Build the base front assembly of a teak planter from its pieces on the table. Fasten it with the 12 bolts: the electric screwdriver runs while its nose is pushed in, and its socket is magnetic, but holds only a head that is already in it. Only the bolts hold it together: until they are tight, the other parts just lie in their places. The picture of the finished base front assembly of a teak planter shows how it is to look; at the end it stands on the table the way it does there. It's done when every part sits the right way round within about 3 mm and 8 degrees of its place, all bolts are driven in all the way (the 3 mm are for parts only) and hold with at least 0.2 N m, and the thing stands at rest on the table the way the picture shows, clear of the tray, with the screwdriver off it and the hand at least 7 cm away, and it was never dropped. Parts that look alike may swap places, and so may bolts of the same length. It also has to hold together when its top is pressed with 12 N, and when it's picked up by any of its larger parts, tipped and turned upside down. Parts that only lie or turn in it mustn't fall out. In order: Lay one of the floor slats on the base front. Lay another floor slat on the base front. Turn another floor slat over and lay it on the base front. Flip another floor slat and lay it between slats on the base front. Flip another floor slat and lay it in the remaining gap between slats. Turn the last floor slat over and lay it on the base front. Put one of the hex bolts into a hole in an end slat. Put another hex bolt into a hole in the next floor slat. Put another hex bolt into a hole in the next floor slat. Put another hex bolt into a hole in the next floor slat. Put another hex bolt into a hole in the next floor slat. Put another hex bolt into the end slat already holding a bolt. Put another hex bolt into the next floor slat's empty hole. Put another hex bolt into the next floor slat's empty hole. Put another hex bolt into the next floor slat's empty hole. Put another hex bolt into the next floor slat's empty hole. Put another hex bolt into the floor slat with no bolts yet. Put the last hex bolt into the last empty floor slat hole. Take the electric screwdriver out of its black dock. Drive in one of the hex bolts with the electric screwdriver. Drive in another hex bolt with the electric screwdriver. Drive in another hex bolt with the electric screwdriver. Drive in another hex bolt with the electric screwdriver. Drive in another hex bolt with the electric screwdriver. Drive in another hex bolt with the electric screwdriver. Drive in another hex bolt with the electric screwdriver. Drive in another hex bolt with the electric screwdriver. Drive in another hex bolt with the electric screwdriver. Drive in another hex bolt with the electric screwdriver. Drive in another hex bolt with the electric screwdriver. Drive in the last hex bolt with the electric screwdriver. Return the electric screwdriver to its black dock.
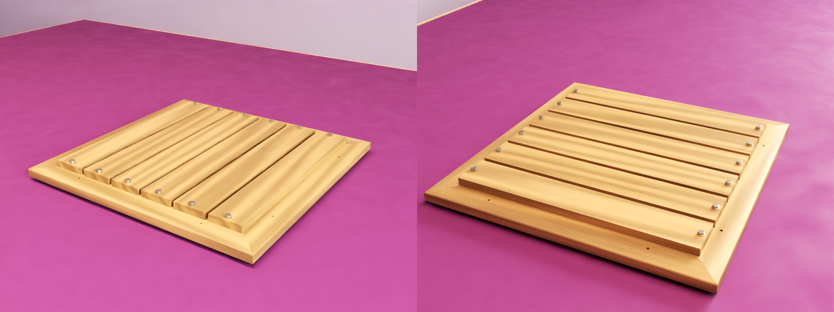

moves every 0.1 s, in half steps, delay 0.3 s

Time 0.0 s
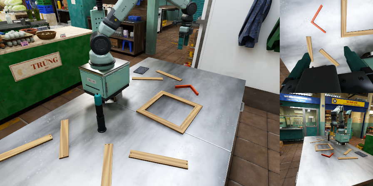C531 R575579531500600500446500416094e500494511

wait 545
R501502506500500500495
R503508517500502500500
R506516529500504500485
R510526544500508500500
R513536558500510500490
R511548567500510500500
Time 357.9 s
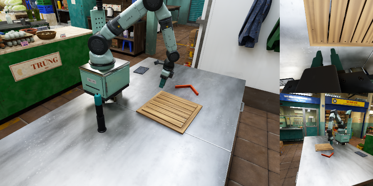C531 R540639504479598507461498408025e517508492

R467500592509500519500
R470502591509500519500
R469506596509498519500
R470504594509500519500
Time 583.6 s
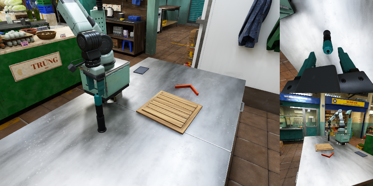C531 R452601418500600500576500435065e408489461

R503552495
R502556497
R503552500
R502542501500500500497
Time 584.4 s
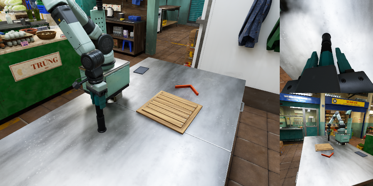C531 R453620417500600501576501435050e411497444

R500500500
R500500500500500500460
R500500500500500500460
R500500500500500500460
R500500500500500500490
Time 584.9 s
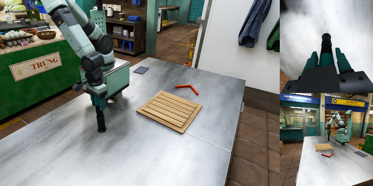C531 R453622417500600501576501435050e411499442

R500500500500500500490
R500500500500500500490
hold
hold
hold
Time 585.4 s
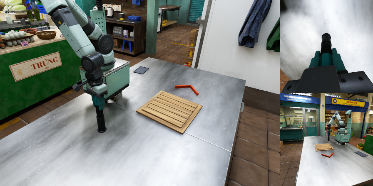C531 R453622417500600501576500435032e411499442

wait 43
R500498500
R500488500
R500474500
R499454502
R500434503e489470554
R503420500
R504420498
R503426500500502500500
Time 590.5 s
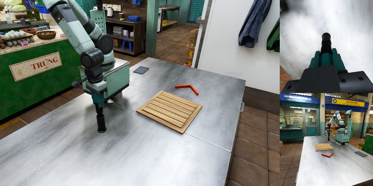C531 R453617417500600501576500435032e410496447

R505436503500506500500
R526442519500514500500
R549454538500520500500e539470542
R567478550500524500500
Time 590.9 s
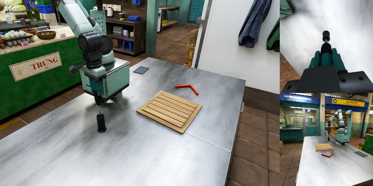C531 R454602417500600501576500435032e410488460

R580500559500528500500
R584512565500528500500
R583516563500526500500
R580516559501526498500
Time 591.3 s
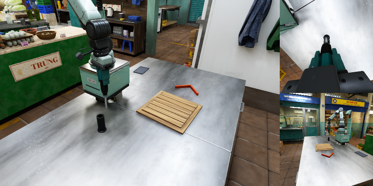C531 R463591424500600500566500425032e418482469

R583516559501528498500
R582518558500528500500e556502476
R578522556500526500500
R578526556501526498500
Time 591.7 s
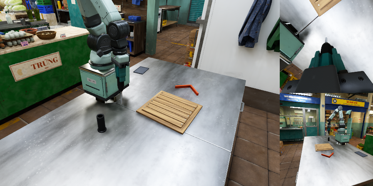C531 R481594438500600500550500413032e434478471

R578528556501524498500
R569530549500522500500
R554530538500520500500
R538528527501514498500
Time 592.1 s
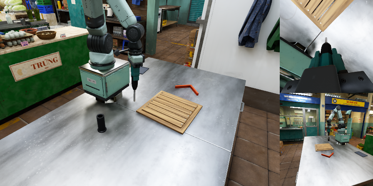C531 R496598449500600500533500406032e447479466

R520522514500510500500
R507512505
R502504501
hold
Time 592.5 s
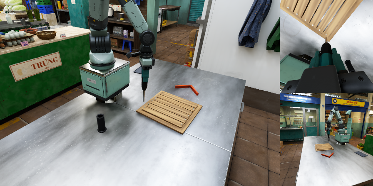C531 R510606460500600500517500401032e461483460

hold
hold
hold
hold
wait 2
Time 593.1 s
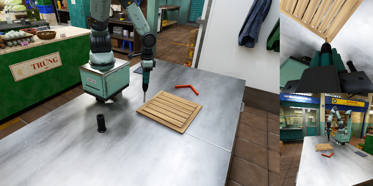C531 R511608460500600500515500401032e464483459

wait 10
R500500500
R500508497
R500516493
R501520496
R501520498
R500518500
R500516500
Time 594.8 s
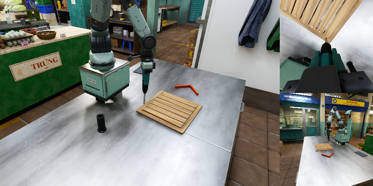C531 R511610459500600500515500401032e465484457

R500514500
R500510500
R499508502
R497508500
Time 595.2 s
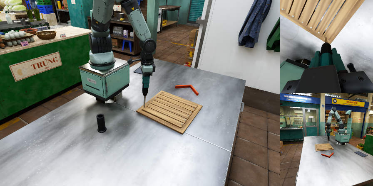C531 R511615459500600500515500401032e469487455

hold
R498504499
hold
R498506499
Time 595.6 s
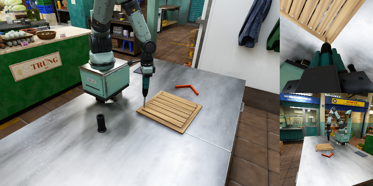C531 R511616459500600501515501401032e470487454

hold
hold
R498504499
R498506499
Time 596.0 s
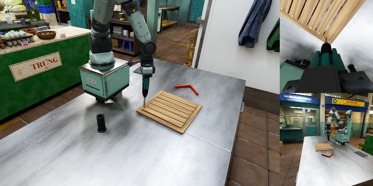C531 R511617459500600501515501401032e471488454

hold
hold
R498506499
hold
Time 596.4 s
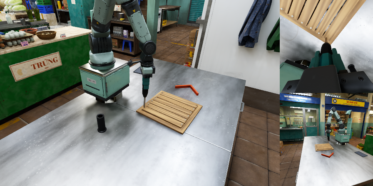C531 R511617459500600501515501401032e471488454

hold
hold
hold
R498506499
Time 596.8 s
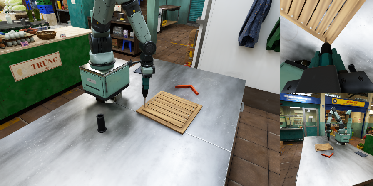C531 R511617459500600501515501401032e471488454

hold
hold
R498506499
hold
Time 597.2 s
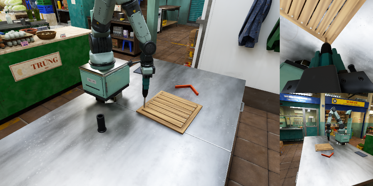C531 R511617459500600501515501401032e471488454

hold
R498506499
hold
R498506499
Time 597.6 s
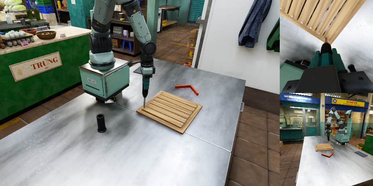C531 R511617459500600501515501401032e471488454

hold
hold
R498506499
hold
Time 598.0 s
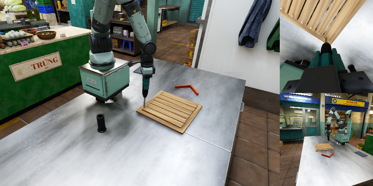C531 R511617459500600501515501401032e471488454

R498506499
hold
hold
R498506499
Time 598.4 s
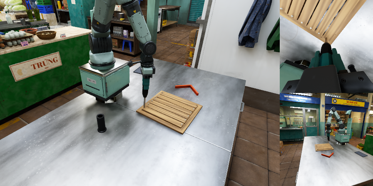C531 R511617459500600501515501401032e472488454

hold
hold
R498506499
hold
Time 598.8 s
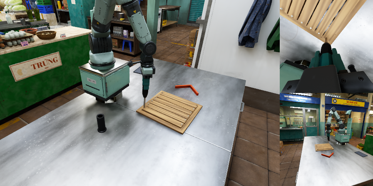C531 R511618459500600501515501401032e472488454

hold
R498506499
hold
hold
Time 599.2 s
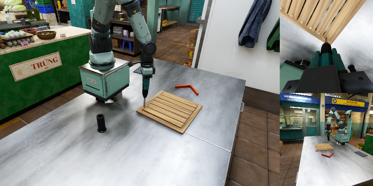C531 R511618459500600501515501401032e472488454

R498506499
hold
hold
R498506499
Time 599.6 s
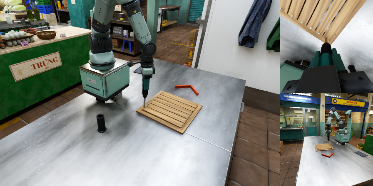C531 R511618459500600501515501401032e472488454

hold
hold
hold
R498506499
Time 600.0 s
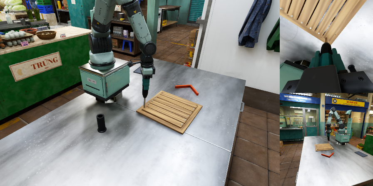C531 R511618459500600501515501401032e472488454

hold
hold
hold
R498506499
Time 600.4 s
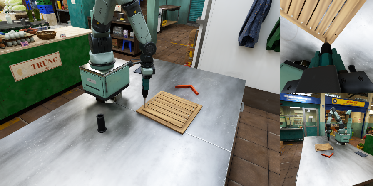C531 R511618459500600501515501401032e472488454

hold
hold
hold
hold
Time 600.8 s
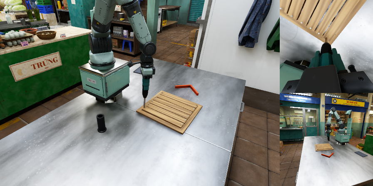C531 R511618459500600501515501401032e472488453

hold
hold
Re558478595
hold
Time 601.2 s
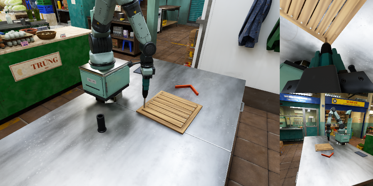C531 R511618459500600501515501401032e472489453

R500504500
R500498500
R498492499
hold
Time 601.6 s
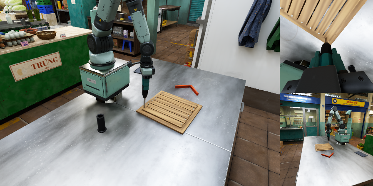C531 R511618459500600501515501401032e478486464

hold
R500498500500500500500
hold
hold
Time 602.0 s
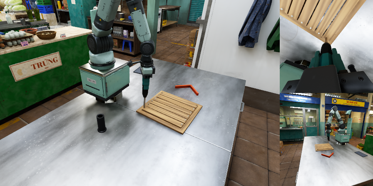C531 R511617459500600500515500401032e478485466

hold
R500500500
R500504500
R500506500
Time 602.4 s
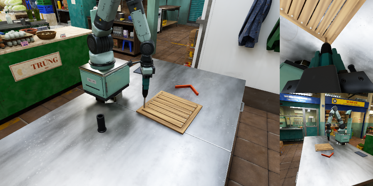C531 R511617459500600501515500401032e478485466

R500506500
R500506500
hold
R498506499
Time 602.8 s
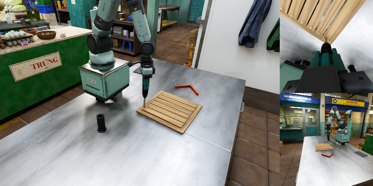C531 R511618459500600500515500401032e478485466

hold
R500506500
R500506500
hold
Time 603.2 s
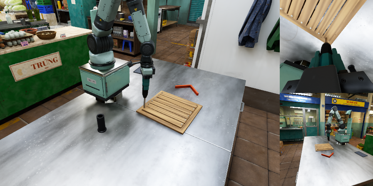C531 R511618459500600501515501401032e478485465

R499508502
hold
hold
hold
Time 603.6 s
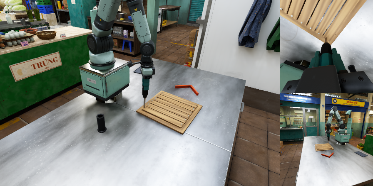C531 R511618459500600501515501401032e478485465

hold
hold
hold
hold
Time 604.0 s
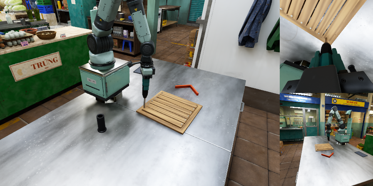C531 R511618459500600500515500401032e479485466

Re514504505
hold
hold
R502504497500500503500
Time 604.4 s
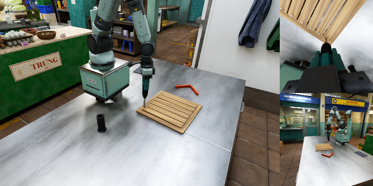C531 R511618459500600500515500401032e479485466

R513498492505500511500
R524496487509502519500
R530500482514500525500
R534504480516500529500
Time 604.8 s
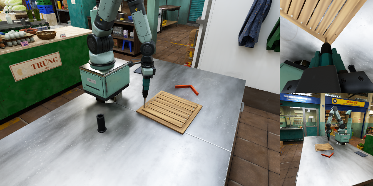C531 R512618459498600502515502401032e479485466

R537506479515500528500
R530504485513500524500
R519498491
R505488496
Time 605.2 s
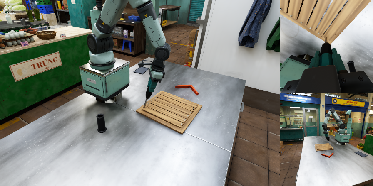C531 R519618455478597513513516402032e486493457

R500468497500500497500
R498454503499500494500
R496452517494502488500
R494460530490502483500
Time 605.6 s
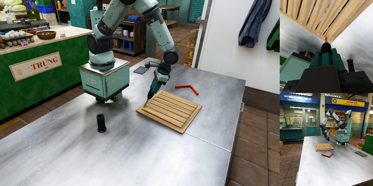C531 R522618453470594516512520403032e491498454

R491468540488500479500
R490480545487500476500
R489488544487500476500
R489492539489500480500
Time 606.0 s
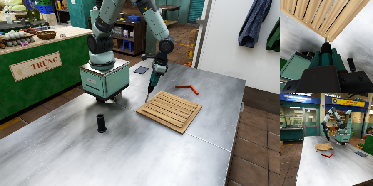C531 R521608458481597511513514402032e483489461

R493496527492500484500
R496500517495498489500
hold
R499498502
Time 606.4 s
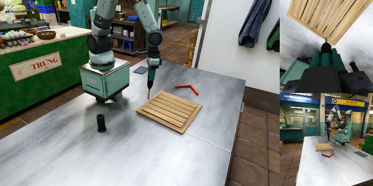C531 R519606466496600503514504401032e475482472

hold
hold
hold
hold
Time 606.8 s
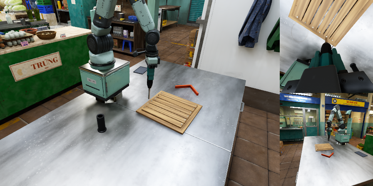C531 R518607468500600501515501401032e473480475

hold
hold
hold
hold
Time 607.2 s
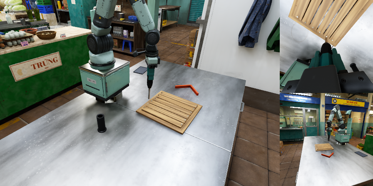C531 R518607468500600501515501401032e473480475

hold
hold
hold
hold
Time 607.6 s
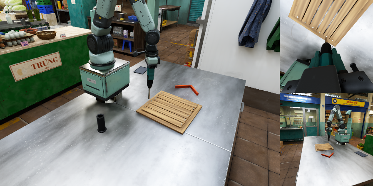C531 R518607468500600501515501401032e473480475

hold
hold
hold
hold
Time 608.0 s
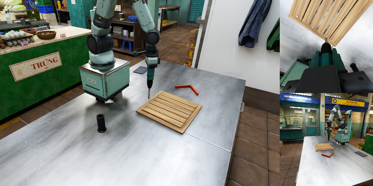C531 R518607468500600501515501401032e473480475

R500500500
R496510499498500499500
R494522498
R496528499
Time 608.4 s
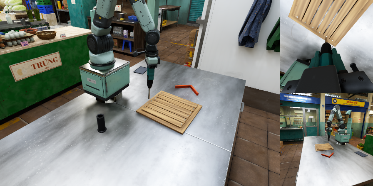C531 R518607468500600501515501401032e473480475

R497528500
R500522500
R500518500
R500514500
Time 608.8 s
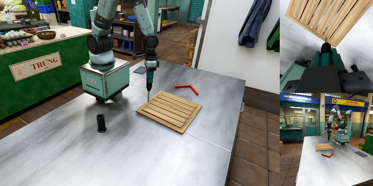C531 R517612468501600500515500401032e476482473

R500510500
R500508500
hold
R500504500
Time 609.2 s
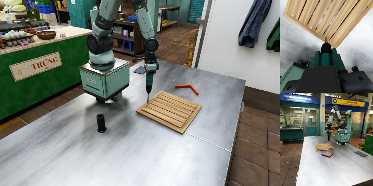C531 R517616468501600501515500401032e480484472

R498506499
hold
R500506500
R500506500
